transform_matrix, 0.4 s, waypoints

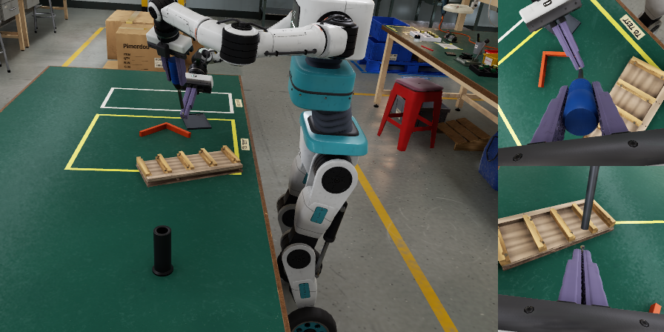R 487 -14 117, 15 82 -55, 98 -18 0, 2. L 503 78 271, -8 -45 -89, -90 42 -13, 35. Base. Camera 314 1519 724, -4 -89 -46, -100 0 7
right matrix: 0.097 0.984 0.146 0.487 0.545 -0.176 0.820 -0.014 0.833 0.000 -0.553 0.117; gripper: 0.002
left matrix: -0.434 -0.897 -0.084 0.503 -0.788 0.423 -0.448 0.078 0.437 -0.128 -0.890 0.271; gripper: 0.035
base: 0.000 0.000 0.000

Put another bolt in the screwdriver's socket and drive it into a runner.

right gripper: 0.000
left matrix: -0.434 -0.897 -0.083 0.503 -0.787 0.422 -0.450 0.069 0.438 -0.130 -0.889 0.255; gripper: 0.000
